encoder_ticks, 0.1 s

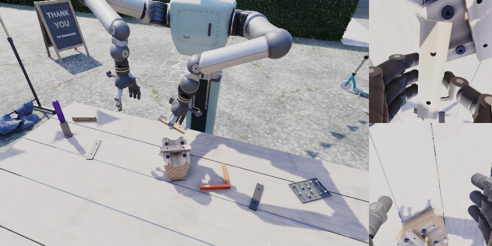R joints 117 41 -123 114 -68 12 -16, 488 -223 260, 0 0 -100, -100 8 0, 100, tips 0 -59 145, 23 58 147, 0 58 147, -23 58 147. L joints 95 25 -109 103 -56 5 -15, 491 8 193, -2 -30 -95, 100 -6 0, 24, tips 0 22 144, 23 -20 146, 0 -20 146, -23 -20 146. Torso joints 799. Base. Camera 1225 291 807, -75 -24 -61, -32 95 3
3375,2514,649,3345,1269,2185,1870,100,0,-59,145,23,58,147,0,58,147,-23,58,147,3132,2333,811,3225,1411,2109,1881,24,0,22,144,23,-20,146,0,-20,146,-23,-20,146,799,0,0,2048

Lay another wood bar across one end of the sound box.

3388,2517,654,3349,1261,2196,1871,100,0,-60,145,23,58,147,0,58,146,-23,58,147,3152,2266,803,3199,1341,2106,2066,10,0,-7,130,23,-2,140,0,-2,140,-23,-2,140,792,0,0,2048
